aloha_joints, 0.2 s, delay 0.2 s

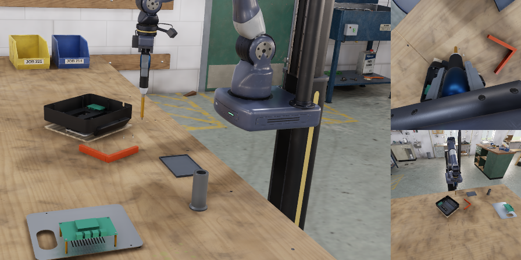R joints 0 25 96 -1 59 19, 463 -4 233, 1 -1 -100, 33 94 0, 35. Torso joints 515. Base. Camera 1029 1664 664, -39 -86 -33, -92 39 8
[0.005, 0.433, 1.671, -0.011, 1.026, 0.337, 0.31, 0.515, 0.000, 0.000, 0.000]

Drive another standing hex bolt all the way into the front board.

[0.050, 0.422, 1.613, -0.010, 1.095, 0.292, 0.00, 0.515, 0.000, 0.000, 0.000]
